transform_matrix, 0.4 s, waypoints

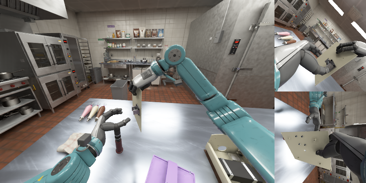R 570 -116 408, 58 9 -81, -19 98 -3, 0, tips 15 45 124, 21 57 124, 5 55 125. L 497 -35 341, 36 -93 2, -93 -36 1, 56, tips 15 -11 124, 21 -82 125, 4 -82 125. Base. Head -13 24. Camera 175 -22 595, 89 -21 -41, -23 -97 0
right matrix: -0.790 -0.189 0.584 0.570 -0.169 0.982 0.089 -0.116 -0.590 -0.028 -0.807 0.408; gripper: 0.000; thumb: 0.015 0.045 0.124; index: 0.021 0.057 0.124; middle: 0.005 0.055 0.125
left matrix: -0.002 -0.932 0.363 0.497 0.023 -0.363 -0.932 -0.035 1.000 0.007 0.022 0.341; gripper: 0.056; thumb: 0.015 -0.011 0.124; index: 0.021 -0.082 0.125; middle: 0.004 -0.082 0.125
base: 0.000 0.000 0.000
head: -0.235 0.421

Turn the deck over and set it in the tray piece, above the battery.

right matrix: -0.789 -0.189 0.585 0.569 -0.169 0.982 0.090 -0.116 -0.591 -0.028 -0.806 0.410; thumb: 0.011 0.059 0.118; index: 0.020 0.049 0.121; middle: 0.004 0.048 0.121
left matrix: -0.002 -0.932 0.363 0.496 0.023 -0.363 -0.932 -0.035 1.000 0.006 0.022 0.341; index: 0.021 -0.082 0.126
head: -0.236 0.424
